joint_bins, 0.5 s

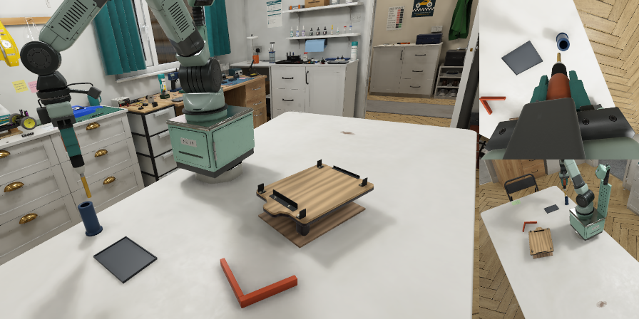R joints 69 30 -38 110 24 48 -9, -61 -471 269, 0 0 -100, -94 35 0, 34. Camera 717 -763 517, -57 71 -41, 80 59 -8

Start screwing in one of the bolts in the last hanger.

67 103 123 163 116 113 184 65
